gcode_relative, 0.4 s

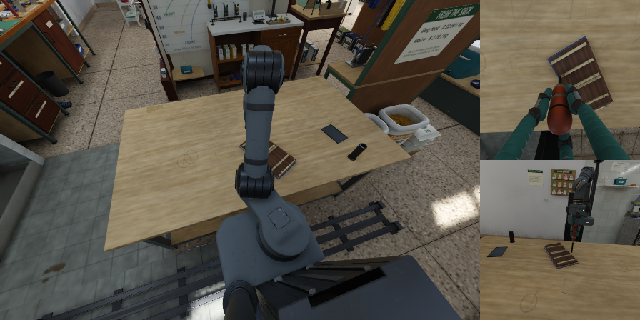R 553 -81 201, 1 0 -100, 64 -77 0, 33. Base. Camera 8 148 798, 54 -16 -83, -29 -96 0

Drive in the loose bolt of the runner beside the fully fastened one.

G91 G1 X0.8 Y-1.8 Z-0.1 A0.0 B0.0 C0.0 S0.0
